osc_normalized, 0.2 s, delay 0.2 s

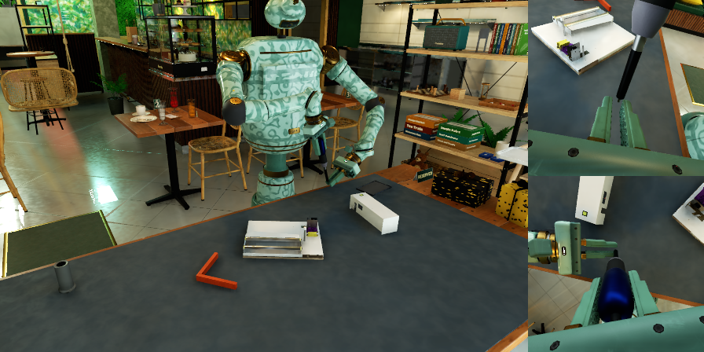R 345 -12 1033, 0 29 -96, 32 -91 -27, 35. L 350 46 879, 1 -84 -55, -100 -1 0, 12. Base. Camera 1427 -906 1505, -79 47 -39, 51 86 0

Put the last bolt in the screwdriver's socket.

[0.006, -0.034, 0.049, 0.000, 0.000, 0.000, 0.56, 0.015, 0.036, 0.009, 0.033, 0.006, -0.001, 0.78, 0.000, 0.000, 0.000]
